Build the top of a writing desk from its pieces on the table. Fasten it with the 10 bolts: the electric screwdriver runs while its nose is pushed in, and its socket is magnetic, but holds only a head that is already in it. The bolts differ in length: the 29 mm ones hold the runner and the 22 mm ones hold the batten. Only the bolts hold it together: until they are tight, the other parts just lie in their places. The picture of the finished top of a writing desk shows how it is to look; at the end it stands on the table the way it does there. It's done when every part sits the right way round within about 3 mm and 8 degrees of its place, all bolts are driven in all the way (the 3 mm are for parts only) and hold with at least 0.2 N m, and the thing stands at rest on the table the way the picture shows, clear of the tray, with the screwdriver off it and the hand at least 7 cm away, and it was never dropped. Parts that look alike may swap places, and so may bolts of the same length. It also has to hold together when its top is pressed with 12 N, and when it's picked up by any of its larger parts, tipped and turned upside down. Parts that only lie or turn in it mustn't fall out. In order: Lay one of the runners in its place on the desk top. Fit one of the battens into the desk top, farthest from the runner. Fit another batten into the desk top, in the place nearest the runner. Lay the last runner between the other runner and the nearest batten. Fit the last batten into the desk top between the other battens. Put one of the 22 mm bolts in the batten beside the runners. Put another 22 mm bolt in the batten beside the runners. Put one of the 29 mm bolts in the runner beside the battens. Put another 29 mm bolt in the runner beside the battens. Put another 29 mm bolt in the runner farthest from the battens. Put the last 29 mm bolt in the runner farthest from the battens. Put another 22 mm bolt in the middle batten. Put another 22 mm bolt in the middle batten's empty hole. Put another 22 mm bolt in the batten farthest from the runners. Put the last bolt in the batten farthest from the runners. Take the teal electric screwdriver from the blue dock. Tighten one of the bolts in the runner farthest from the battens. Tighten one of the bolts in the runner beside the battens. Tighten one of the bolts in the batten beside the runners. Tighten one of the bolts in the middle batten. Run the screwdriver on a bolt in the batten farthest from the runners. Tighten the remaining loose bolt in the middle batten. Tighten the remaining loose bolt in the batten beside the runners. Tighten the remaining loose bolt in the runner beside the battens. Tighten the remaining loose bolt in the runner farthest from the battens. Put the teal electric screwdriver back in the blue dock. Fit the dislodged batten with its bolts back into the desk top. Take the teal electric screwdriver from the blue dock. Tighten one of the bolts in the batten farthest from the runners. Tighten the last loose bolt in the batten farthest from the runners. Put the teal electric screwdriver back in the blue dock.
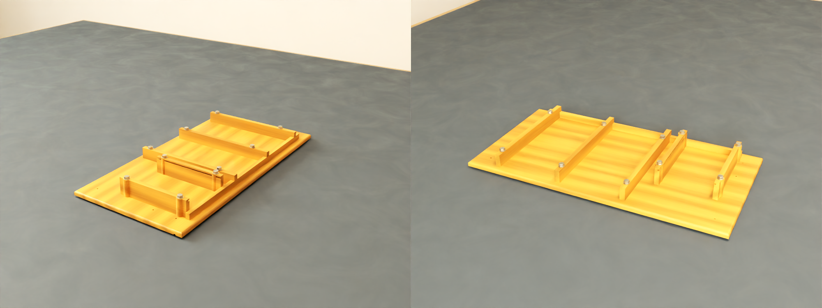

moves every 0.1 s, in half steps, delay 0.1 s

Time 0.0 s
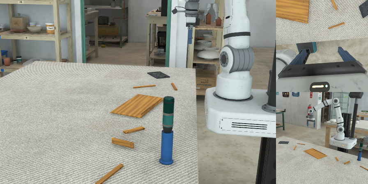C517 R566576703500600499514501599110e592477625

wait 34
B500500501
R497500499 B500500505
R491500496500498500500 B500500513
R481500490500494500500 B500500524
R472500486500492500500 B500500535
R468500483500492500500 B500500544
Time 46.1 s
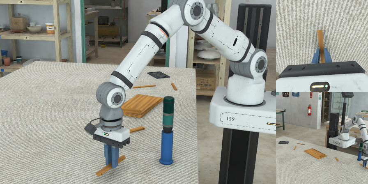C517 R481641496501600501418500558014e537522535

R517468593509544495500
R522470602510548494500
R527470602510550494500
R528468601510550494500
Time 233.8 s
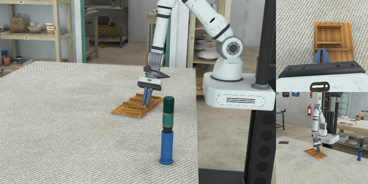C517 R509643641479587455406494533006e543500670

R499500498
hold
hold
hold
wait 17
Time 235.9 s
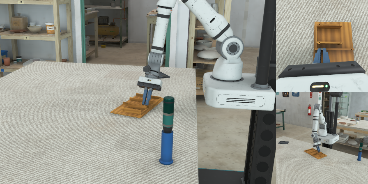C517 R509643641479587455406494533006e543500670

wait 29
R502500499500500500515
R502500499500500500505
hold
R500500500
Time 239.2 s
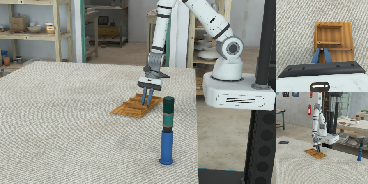C517 R509643641479587455406494533018e543500670

hold
hold
hold
R500494500
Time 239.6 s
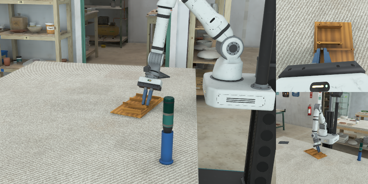C517 R509643641479587455406494533011e543500670

R500484500
R500480500
R500482500
R500484500
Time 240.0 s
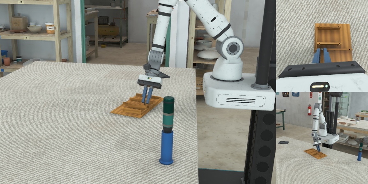C517 R509639641479587455406494533011e546497670

R500484500
R502482508
R504480520498500497500
R509480541496500493500
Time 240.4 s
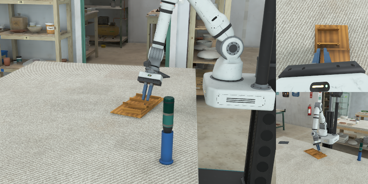C517 R509636642479587455406494533011e549495671

R511480560492500490500
R517486580491500489500
R521492591491500484500
R522496598491500484500
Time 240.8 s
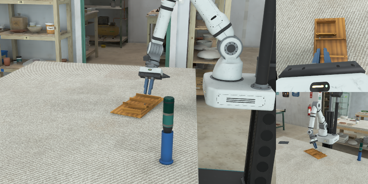C517 R512633656486586450406503533011e551493680

R522498602491500484500
R520498606494502481500
R517496605499502478500
R519498604504502477500
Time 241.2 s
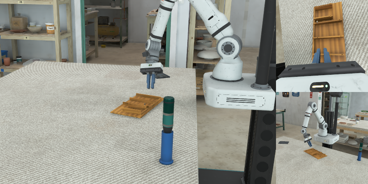C517 R517631678496584446407517533011e553495696

R520500603507502476500
R521498605510502472500
R520496606511502471500
R518498607514502472500
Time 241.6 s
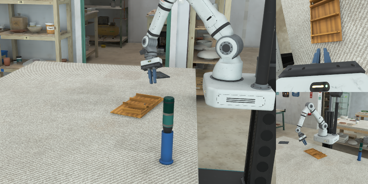C517 R522631700511586450413533536011e554498706

R518502607516504471500
R519504604520506470500
R520504603526506469500
R522500606531506469500
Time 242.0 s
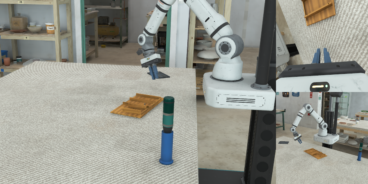C517 R527631726530587462424546546011e553504716

R523498611534508470500
R521500612536510471500
R520506610536510471500
R517508609540510473500
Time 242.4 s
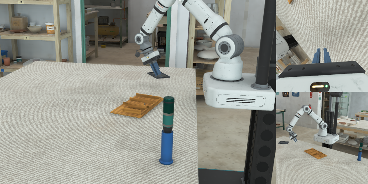C517 R532631749547586481438548563011e551510723

R517510609543510474500
R516512608548510476500
R517520609553512475500
R517524609554512477500
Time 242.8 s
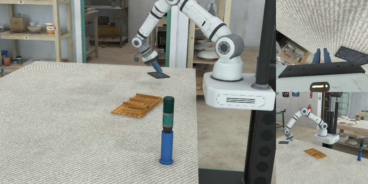C517 R536633770560580501451536579011e548517727

R515526606554510477500
R512524596548510480500
R513524585543508483500
R511522565533506489500
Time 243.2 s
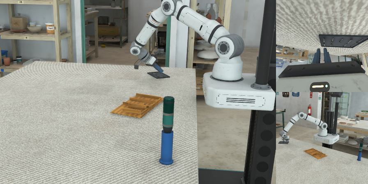C517 R540638794574563523463509593011e543534737

R504520541521504493500
R499514519511500496500
R498512505
hold
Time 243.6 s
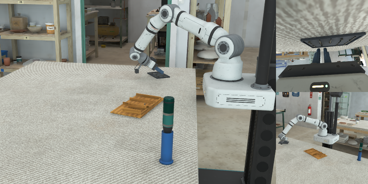C517 R541642800577558528465501594011e542541739

R499502498500500500500
hold
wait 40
R503502501
R505506502500502500500
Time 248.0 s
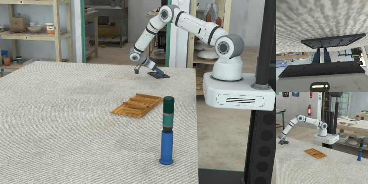C517 R541642800577558528465501594011e542541739

R508508502
R506506503500502500500
R506506503
R504506503
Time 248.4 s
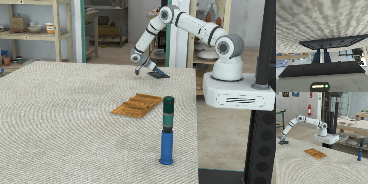C517 R542643800577558527466501594011e542542740

R503506501
R500504500
R500504500
hold
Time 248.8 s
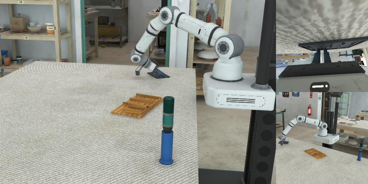C517 R543645801577558527466501594011e542543740

R499502498
R500502500500500500489
R500502500
hold
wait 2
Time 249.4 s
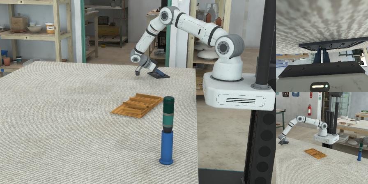C517 R542645801577557527466501594006e542543740

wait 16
R500496500
R498490497498500501500
R493482483496498505500
R488476466492496507500
R476470445488492511500
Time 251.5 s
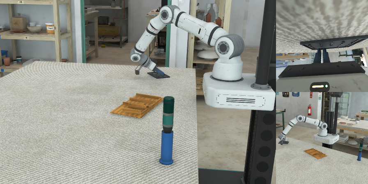C517 R541642798576560527465502594006e542538738

R465468428484488516500
R460468415480486518500
R462470407478486519500
R465474403477486520500
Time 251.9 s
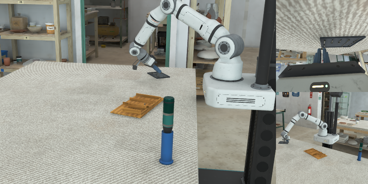C517 R535637785567569526457508590006e543527730

R466476402477486520500
R463482400475486521500
R461490396475484521500
R460494394476484523500
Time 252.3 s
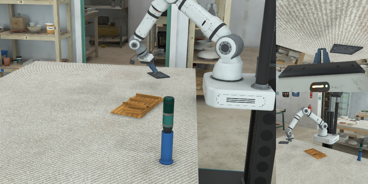C517 R527632764554582520446515583006e545513718

R461496392476486523500
R461498389475486521500
R460500387475484521500
R461502389475484521500
